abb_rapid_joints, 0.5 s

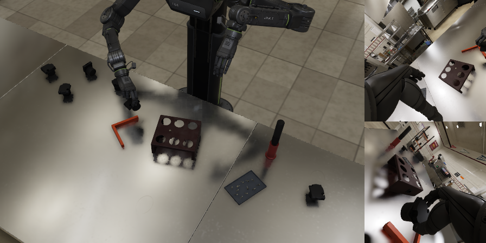R joints 43 30 -57 87 61 -36 -26, 581 -27 127, 32 19 -93, 42 85 32, 45, tips 13 10 104, 20 67 105, 6 67 105, -8 36 47, -18 35 42. L joints 61 88 -42 131 77 -79 44, 426 327 375, -1 0 -100, -100 0 1, 81, tips 13 10 103, 18 -89 104, 3 -90 105, -11 -90 102, -24 -88 86. Torso joints 766. Base. Camera 1447 742 1326, -56 -33 -76, -50 87 0
T_ROB_R: MoveAbsJ [42.8,29.6,-57.2,87.5,60.6,-35.9,-25.6], vmax, fine, tool0;
T_ROB_R: g_MoveTo 44.9;
T_ROB_R: Set_thumb [13.3,9.6,104.5];
T_ROB_R: Set_index [20.0,66.9,105.2];
T_ROB_R: Set_middle [5.7,67.4,104.7];
T_ROB_R: Set_ring [-8.4,36.3,46.9];
T_ROB_R: Set_little [-18.4,35.4,42.4];
T_ROB_L: MoveAbsJ [61.3,87.5,-41.6,131.3,76.7,-78.6,44.0], vmax, fine, tool0;
T_ROB_L: g_MoveTo 80.6;
T_ROB_L: Set_thumb [12.6,10.4,103.3];
T_ROB_L: Set_index [17.7,-89.0,104.2];
T_ROB_L: Set_middle [3.4,-89.5,105.2];
T_ROB_L: Set_ring [-10.5,-90.1,102.1];
T_ROB_L: Set_little [-23.7,-87.9,85.7];
Set_torso [766.0];
Set_base [0.0,0.0,0.0];

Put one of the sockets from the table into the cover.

T_ROB_R: MoveAbsJ [50.1,20.6,-65.4,84.3,59.4,-37.7,-41.3], vmax, fine, tool0;
T_ROB_R: g_MoveTo 29.9;
T_ROB_R: Set_thumb [14.1,25.7,102.4];
T_ROB_R: Set_index [19.0,58.4,104.3];
T_ROB_R: Set_middle [5.4,60.8,103.6];
T_ROB_R: Set_ring [-8.5,36.5,46.8];
T_ROB_R: Set_little [-18.1,35.4,42.3];
T_ROB_L: MoveAbsJ [61.3,87.6,-41.6,131.3,76.7,-78.5,43.9], vmax, fine, tool0;
